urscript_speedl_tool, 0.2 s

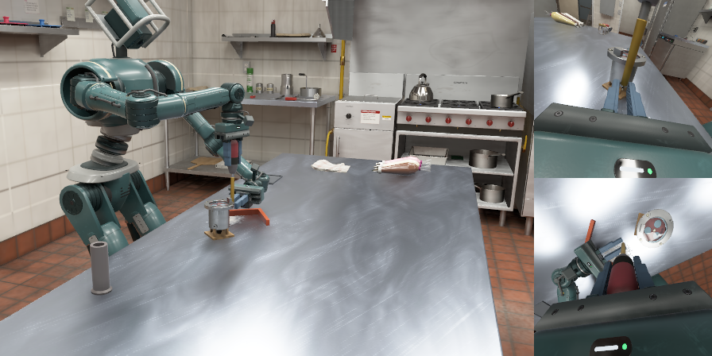R -102 338 1611, 1 100 -2, -61 0 -79, 36. L -99 480 1619, -38 11 -92, -92 0 39, 14. Base. Camera 553, 0 24 97, 100 -1 0

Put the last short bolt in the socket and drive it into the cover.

speedl(in_tool([0.000, 0.000, 0.000, 0.00, 0.00, 0.00]), a=5) # right
rq_move(255) # right
speedl(in_tool([-0.002, 0.002, 0.001, 0.00, 0.00, 0.00]), a=5) # left
rq_move(222) # left
set_base([0.000, 0.000, 0.00])
